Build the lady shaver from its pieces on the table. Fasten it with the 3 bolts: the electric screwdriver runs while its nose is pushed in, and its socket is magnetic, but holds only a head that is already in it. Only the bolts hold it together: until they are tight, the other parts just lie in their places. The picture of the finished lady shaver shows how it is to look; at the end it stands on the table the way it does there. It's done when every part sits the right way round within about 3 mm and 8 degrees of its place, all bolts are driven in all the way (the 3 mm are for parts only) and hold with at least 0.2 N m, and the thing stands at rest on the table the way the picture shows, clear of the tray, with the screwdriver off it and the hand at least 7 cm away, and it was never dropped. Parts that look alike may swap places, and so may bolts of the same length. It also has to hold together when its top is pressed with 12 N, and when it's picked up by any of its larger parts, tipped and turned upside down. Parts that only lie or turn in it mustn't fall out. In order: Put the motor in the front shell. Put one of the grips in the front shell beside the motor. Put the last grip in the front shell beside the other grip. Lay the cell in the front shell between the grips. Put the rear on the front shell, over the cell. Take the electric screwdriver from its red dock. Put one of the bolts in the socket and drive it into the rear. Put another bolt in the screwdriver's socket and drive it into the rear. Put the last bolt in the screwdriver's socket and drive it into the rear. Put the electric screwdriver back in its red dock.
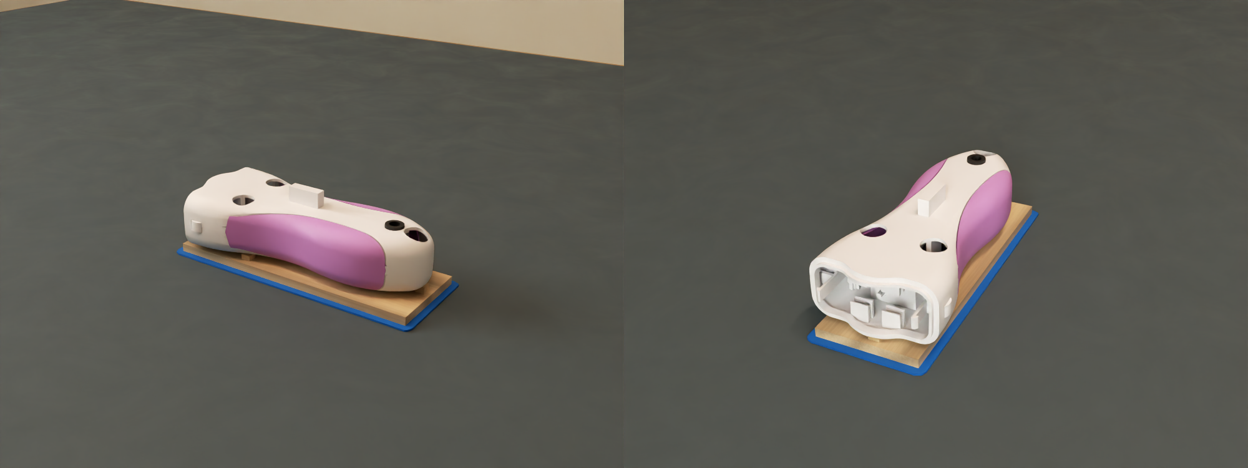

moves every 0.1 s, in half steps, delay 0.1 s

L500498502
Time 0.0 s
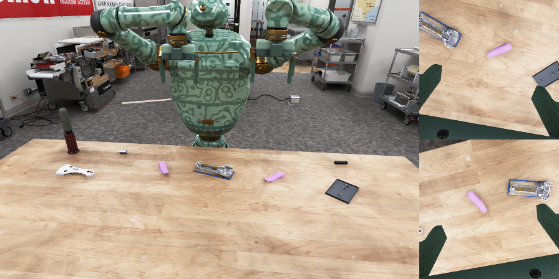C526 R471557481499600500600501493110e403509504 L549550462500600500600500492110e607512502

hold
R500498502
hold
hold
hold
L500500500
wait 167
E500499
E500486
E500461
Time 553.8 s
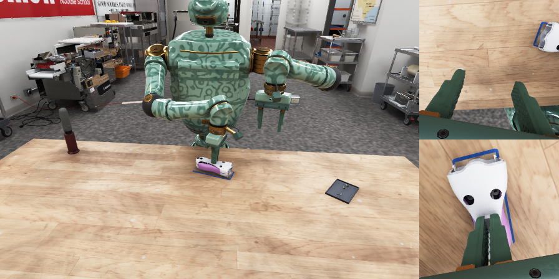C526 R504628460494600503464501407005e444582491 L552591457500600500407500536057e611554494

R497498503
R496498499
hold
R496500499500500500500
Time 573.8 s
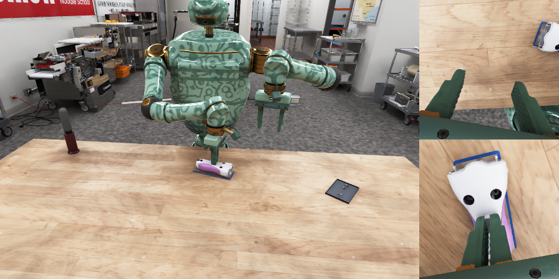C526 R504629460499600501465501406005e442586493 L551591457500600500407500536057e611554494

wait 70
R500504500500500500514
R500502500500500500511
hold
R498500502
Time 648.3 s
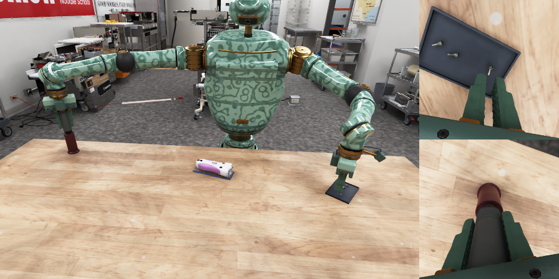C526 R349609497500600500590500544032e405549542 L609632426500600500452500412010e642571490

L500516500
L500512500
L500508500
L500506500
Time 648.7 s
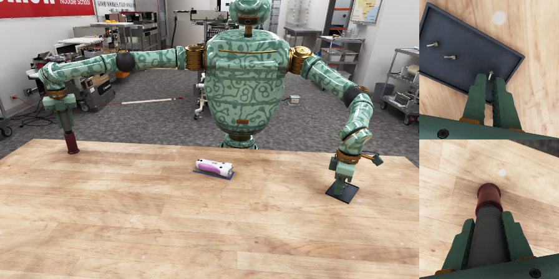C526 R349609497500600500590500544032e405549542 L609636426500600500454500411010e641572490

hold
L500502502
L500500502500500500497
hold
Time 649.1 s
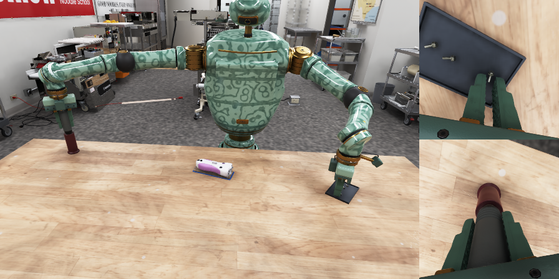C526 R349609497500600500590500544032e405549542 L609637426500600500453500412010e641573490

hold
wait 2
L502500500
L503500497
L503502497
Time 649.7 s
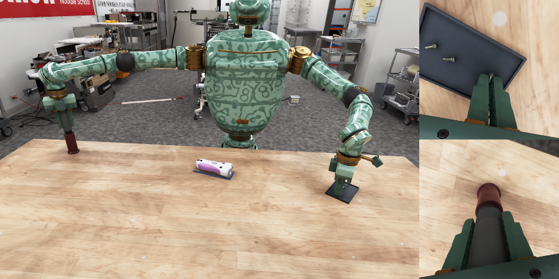C526 R349609497500600500590500544032e405549542 L609637426500600500453500411004e641573490

L502502500
L502502502
hold
hold
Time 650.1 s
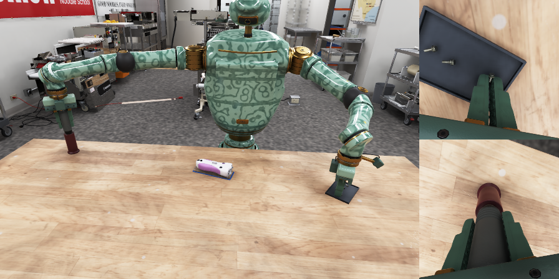C526 R349609497500600500590500544032e405549542 L609638426500600500453500411004e641573490

L500498500500500500495
hold
hold
hold
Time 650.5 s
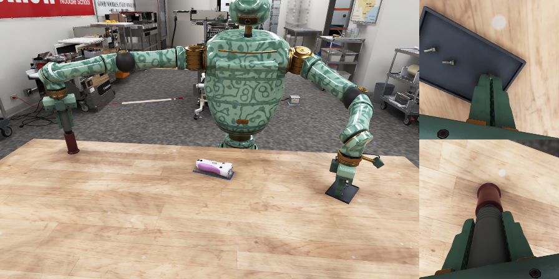C526 R349609497500600500590500544032e405549542 L610638426500600500454500411002e641573490

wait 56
R500496500 L500496500
R500482500 L500478500498500498500
R500466498 L498460500493504495500
R500454502 L475456509479514490500
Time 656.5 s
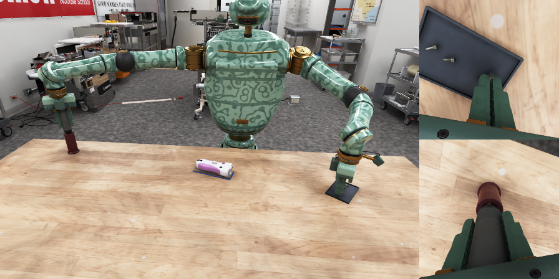C526 R349607496500600500590500544032e405549542 L609635426501600499453499412002e642572491

R500448502 L449464519464524483500
R500446502 L424474528455534481500
R502446502 L411480533454538483500
R503448503 L405486532454542487500
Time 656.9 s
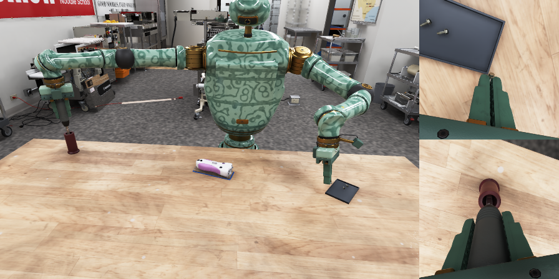C526 R349597497500600500590500544032e405546542 L597628430510595471436484425002e646571493

R503448503 L404488531455544491500
R508442500 L403488533454548493500
R520438496 L399484534452550496500
R549448490 L397484536453552498500
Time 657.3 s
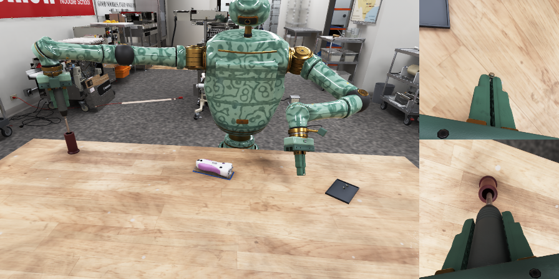C526 R350585497500600500590500544032e405542542 L576625437501579439414469459002e645576495

R574462484 L397484536454554497500
R592474480 L394484539455558499500
R597484477500500498500 L394484541455558501500e485520497
R599492477 L397484542455558501500
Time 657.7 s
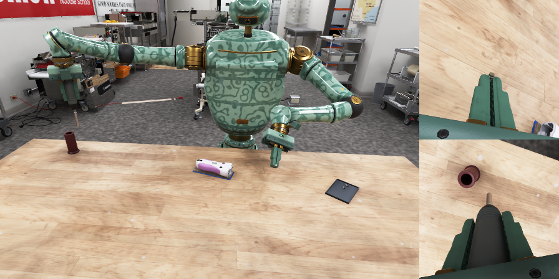C526 R365578493498600500590502544032e403543551 L554622445473555421407464507002e641583496

R599496477 L400482542455560501500
R602496478 L401480544455560501500
R604496480 L401482544455560501500e476496483
R604498480e502492498 L401488544456560503500
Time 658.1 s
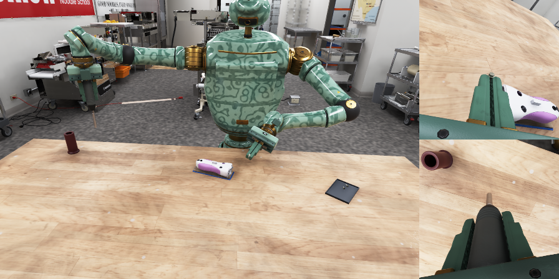C526 R386577488498600500590502544032e402544555 L532618454439529426421473555002e637586494

R602500478 L400490542456558503500
R600502479 L406492528461552500500
R598502481 L416494510467542499500e449502470
R597500477e504484472 L435496491480526500500
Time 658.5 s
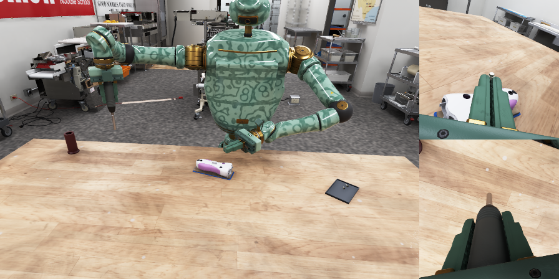C526 R407577484498600500590502544032e403543553 L511615462414509450450494586002e628586491

R597498475 L458498484492510500500e464500483
R602496478e510474459 L479496488498502498500
R602502478 Le494502493
R599494477e516470452
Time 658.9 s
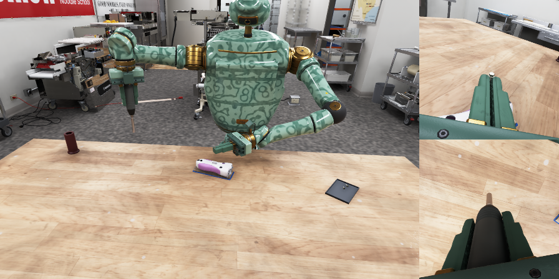C526 R427577478498600500590502544032e404540546 L503615460410506457457500590002e621586487

R597500477 Le503506495
R595494478e523468446
R598498479
R600494479
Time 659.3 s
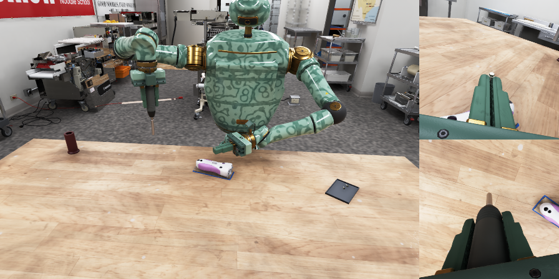C526 R447577473499600500590501544032e408535535 L503615459410506457457500590002e621586487

R600500481
R602500478
R602500478
R600498481
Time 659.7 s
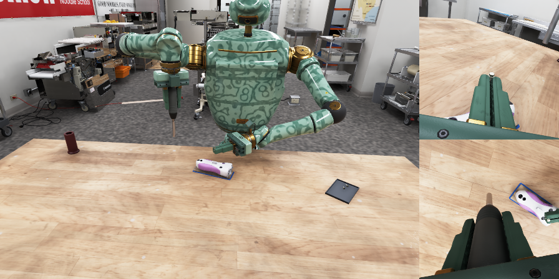C526 R468577468498600500590501544032e416529521 L503615459410506457457500590002e620585487

R600498481
R600498479
R597496475
R591498477
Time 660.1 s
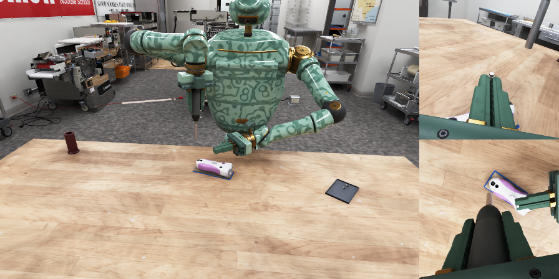C526 R489577464498600500590501544032e429525508 L503615459410506457457500590002e620585487

R582502481
R557510488
R531514493
R512510498
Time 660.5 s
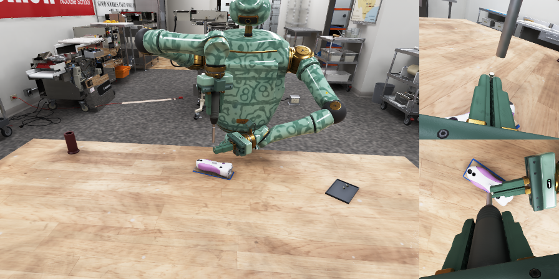C526 R503578460499600500590501544032e442524499 L504615459410506457457500590002e620585487

hold
hold
hold
R500498502
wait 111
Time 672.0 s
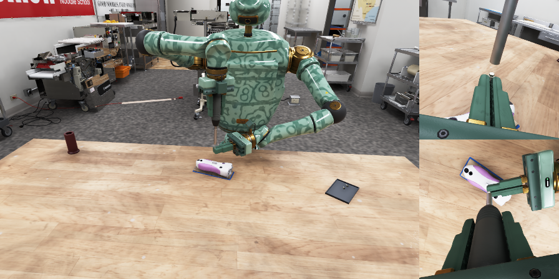C526 R504580460499600500590501544032e442525498 L503615459410506457457500590002e620585487

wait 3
L500490500
L500482500
L500482500
L500488502
L500490502
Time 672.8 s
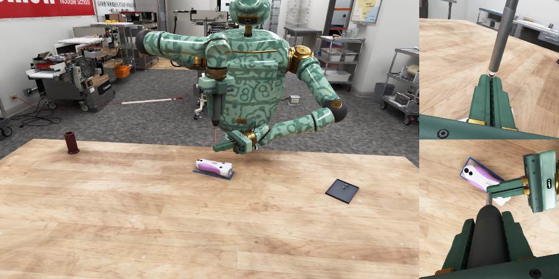C526 R504580460499600500590501544032e442525498 L503612459410507457457500590002e621584487

L500492502
L500490502
L500488502
L500484500
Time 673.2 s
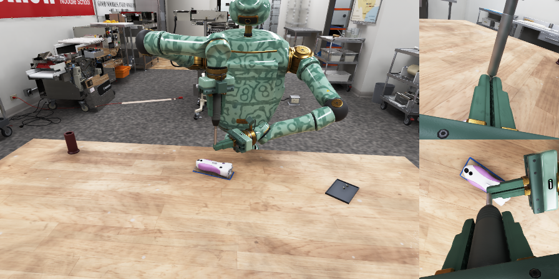C526 R504579460499600500590501544032e443524498 L504611459410507457457500590002e621583486

L500482500
hold
hold
L500498500
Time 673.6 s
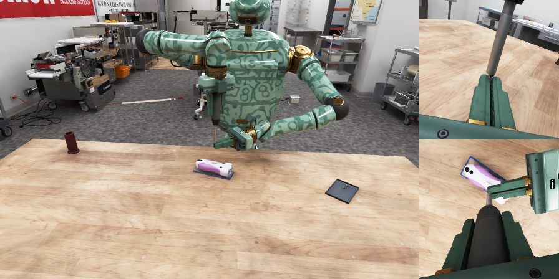C526 R504579459499600499590501544032e443524498 L504610459410508457457500590001e621581485

L500504502
L500504502
L500502502
hold
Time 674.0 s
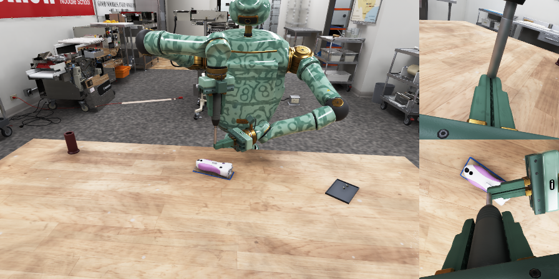C526 R504579460499600500590501544032e443524498 L504610459410507457457500590001e621582486

hold
hold
hold
hold
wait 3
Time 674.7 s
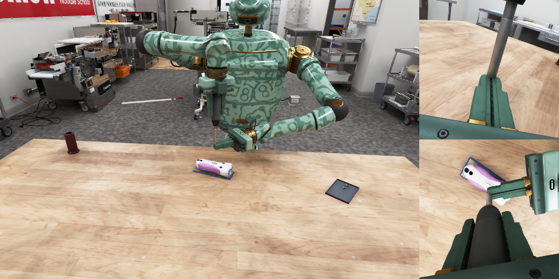C526 R504579460499600500590501544032e443525498 L504611459410506457457500590001e621583486

hold
hold
hold
hold
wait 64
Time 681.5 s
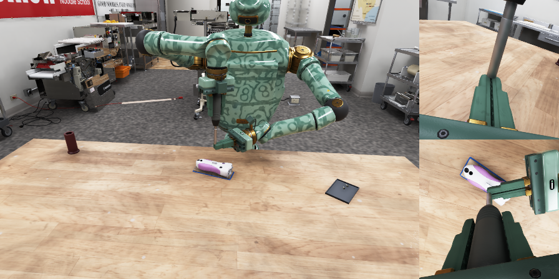C526 R504579460499600500590501544032e442525498 L504611459410507457457500590001e621583486

hold
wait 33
L500500502498500500514
L500502502500500500511
hold
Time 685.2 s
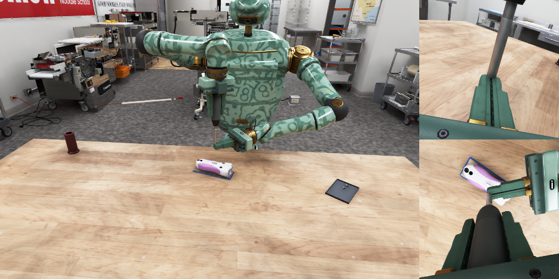C526 R504579460499600500590501544032e442525498 L504611459410506457457500590012e621583486

L500500502500500500500
L509500504
L525500513
R505498497 L532510518503500493495
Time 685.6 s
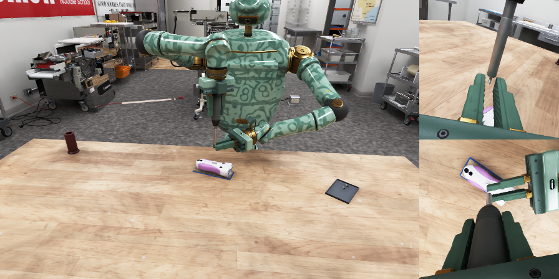C526 R504580460499600500590501544032e442525498 L504611460410506457457500590012e622583487

R514504489 L524530517510500479500
R522518479 L510542508513500473500
R528536469 L498544500510500479500
R525550474 L495532497
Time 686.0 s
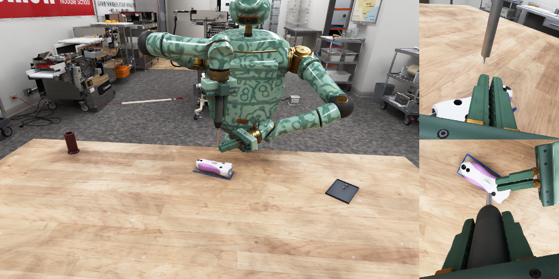C526 R507582457499600500590501544032e446526495 L509616462412519457457500590003e625578485

R514560487 L498514498
R504558499 L498502500
R501546504
R500526502
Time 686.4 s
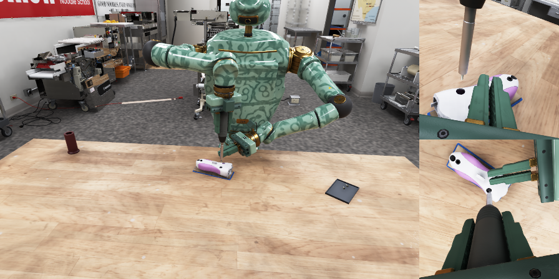C526 R510594453499600500590501544032e449534492 L509621462412523458457500590003e623579485

R500510502
hold
hold
L500498502
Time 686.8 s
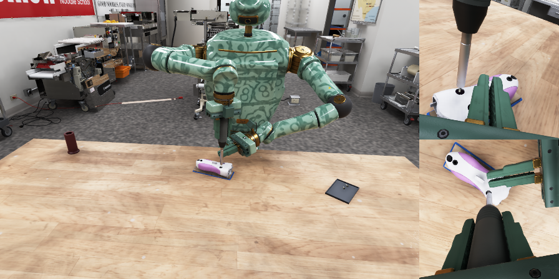C526 R510598453499600500590501544032e449536491 L508621462412523458457500590003e623578485

hold
hold
hold
hold
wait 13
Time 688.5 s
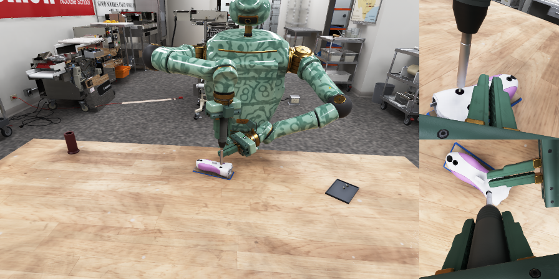C526 R510598453499600500590501544032e449536491 L508621462412523458457500590003e623578485

hold
hold
hold
hold
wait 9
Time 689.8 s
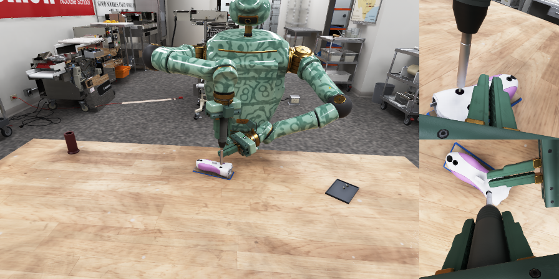C526 R510598453499600500590501544032e449536491 L508621462412523458457500590003e623578485

hold
hold
hold
hold
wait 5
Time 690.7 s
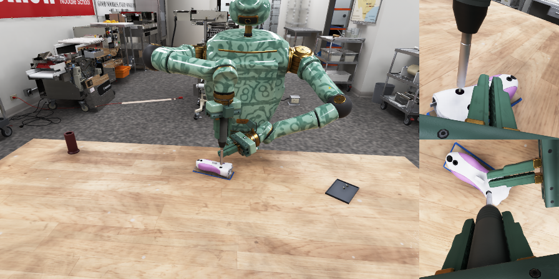C526 R510598453499600500590501544032e449536491 L508621462412523458457500590003e623578485

hold
hold
hold
hold
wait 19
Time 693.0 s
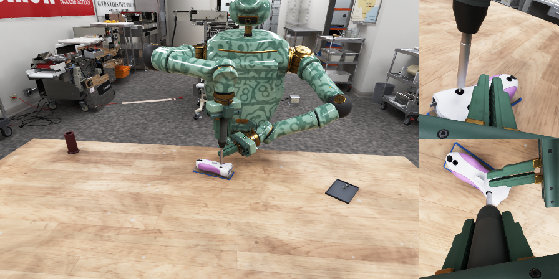C526 R510598453499600500590501544032e449536491 L508621462412523458457500590003e623578485

hold
hold
hold
hold
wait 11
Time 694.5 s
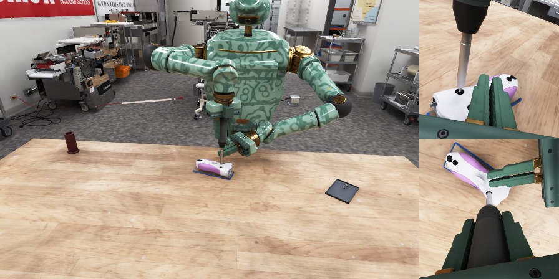C526 R510598453499600500590501544032e449536491 L508621462412523458457500590003e623578485

hold
hold
hold
hold
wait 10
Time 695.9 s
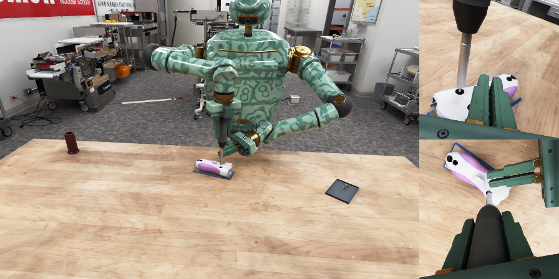C526 R510598453499600500590501544032e449536491 L508621462412523458457500590003e623578485

hold
hold
hold
hold
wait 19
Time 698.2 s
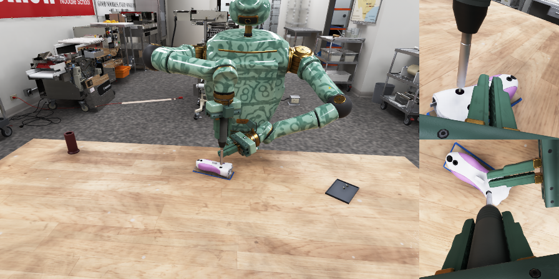C526 R510598453499600500590501544032e449536491 L508621462412523458457500590003e623578485

hold
hold
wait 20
R500498502
R500504500
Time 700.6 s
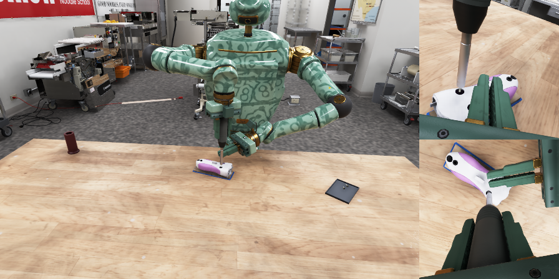C526 R510598453499600500590501544032e449536491 L508621462412523458457500590003e623578485

R498508500
R498508500
R500506502
hold
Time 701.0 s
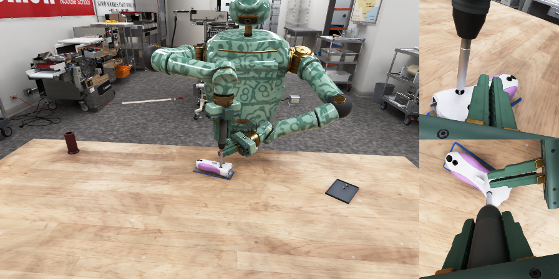C526 R510600453499600500590501544032e449537491 L508621462412523458457500590003e623578485

R500502502
hold
hold
hold
